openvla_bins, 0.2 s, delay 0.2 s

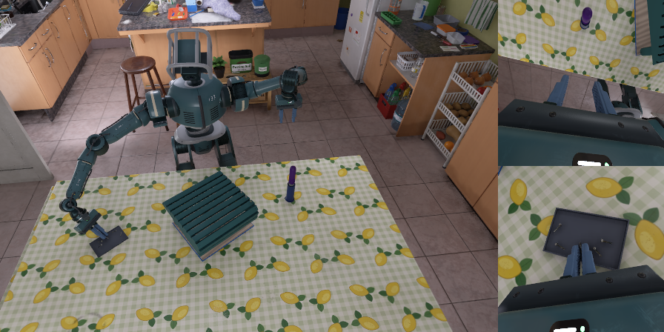R -673 321 1502, 59 72 38, -37 65 -66, 6. L 174 -213 1479, 2 72 69, -99 10 -7, 46. Base. Camera 1283, -2 -72 -70

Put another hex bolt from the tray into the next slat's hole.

139 113 119 131 119 120 0 128 128 128 128 128 128 106 128 128 128
